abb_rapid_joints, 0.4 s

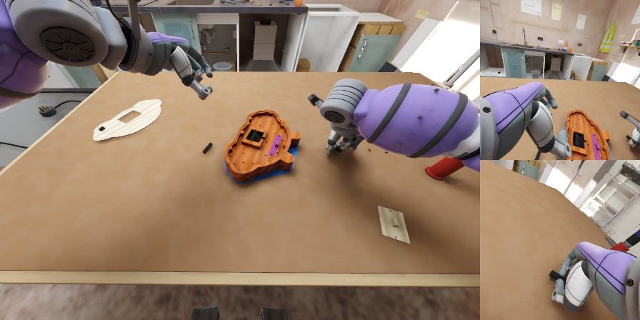R joints 111 51 -83 101 47 -105 116, 565 -306 768, 0 0 -100, 35 -93 0, 1, tips 18 34 106, 19 56 108, 6 45 64, -10 42 57. L joints 133 57 -83 122 67 -52 94, 551 59 982, 10 -66 -75, -99 -8 -6, 31, tips 15 -15 108, 16 -79 108, 6 -43 74, -10 -40 66. Torso joints 268. Base. Head 0 50. Camera 204 0 1146, 64 0 -77, 0 -100 0
T_ROB_R: MoveAbsJ [111.1,50.7,-83.2,101.1,46.9,-104.7,115.9], vmax, fine, tool0;
T_ROB_R: g_MoveTo 1.3;
T_ROB_R: Set_thumb [18.0,34.3,106.0];
T_ROB_R: Set_index [19.0,56.4,107.7];
T_ROB_R: Set_middle [6.0,44.7,64.4];
T_ROB_R: Set_ring [-9.7,41.9,57.5];
T_ROB_L: MoveAbsJ [132.7,56.8,-82.8,122.0,67.2,-52.1,93.6], vmax, fine, tool0;
T_ROB_L: g_MoveTo 30.8;
T_ROB_L: Set_thumb [15.4,-15.3,107.9];
T_ROB_L: Set_index [15.8,-78.9,108.4];
T_ROB_L: Set_middle [6.3,-43.3,74.1];
T_ROB_L: Set_ring [-9.7,-40.1,65.8];
Set_torso [268.3];
Set_base [0.0,0.0,0.0];
Set_head [0.0,49.9];

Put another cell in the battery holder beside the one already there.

T_ROB_R: MoveAbsJ [115.2,49.8,-79.2,101.5,54.7,-108.5,115.6], vmax, fine, tool0;
T_ROB_R: g_MoveTo 0.0;
T_ROB_R: Set_thumb [18.3,37.0,104.4];
T_ROB_R: Set_index [19.5,52.7,105.9];
T_ROB_R: Set_middle [6.0,44.2,64.8];
T_ROB_R: Set_ring [-9.7,41.2,57.5];
T_ROB_L: MoveAbsJ [132.6,56.8,-82.8,122.0,67.1,-52.0,93.6], vmax, fine, tool0;
T_ROB_L: g_MoveTo 30.5;
T_ROB_L: Set_thumb [14.9,-15.9,108.3];
T_ROB_L: Set_index [15.5,-79.2,108.5];
T_ROB_L: Set_middle [6.3,-43.4,73.6];
T_ROB_L: Set_ring [-9.8,-39.8,65.3];
Set_base [0.0,-0.2,0.0];
